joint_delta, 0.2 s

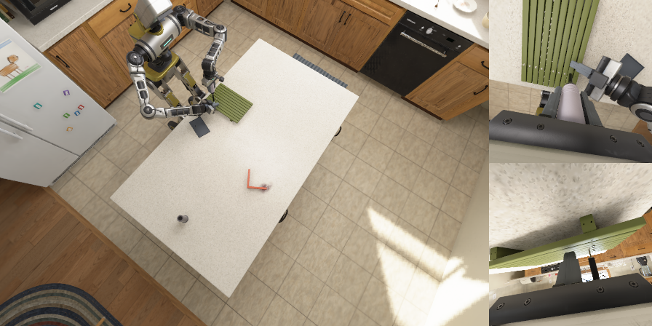R joints 60 44 -85 93 112 -30 125, 479 -44 55, 19 80 -57, -97 24 1, 0. L joints 90 6 -83 80 89 -97 70, 447 -35 201, 0 0 -100, -7 -100 1, 34. Torso joints 374. Base. Camera 1066 -690 1364, -13 27 -95, 85 53 4

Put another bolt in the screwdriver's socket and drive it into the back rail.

R499500500501501500500500 L500500500500500500500490 B500500500
